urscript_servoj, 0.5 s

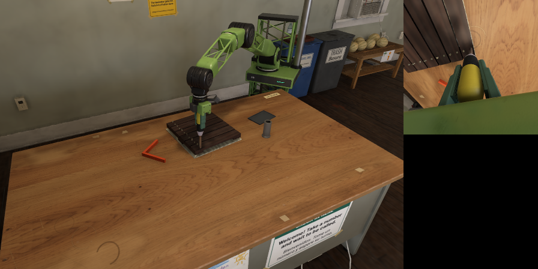R joints 2 61 43 0 76 29, 1147 -30 169, 0 -1 -100, 51 86 0, 33. Torso joints 569. Base. Camera 2145 478 876, -74 -37 -56, -44 90 -1
servoj([0.0269, 1.0719, 0.7465, -0.0042, 1.3182, 0.5133])
rq_move(175)
set_torso([0.569])
set_base([0.000, 0.000, 0.0000])

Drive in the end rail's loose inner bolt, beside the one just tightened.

servoj([0.0465, 1.0391, 0.7973, -0.0032, 1.3080, 0.4937])
rq_move(254)
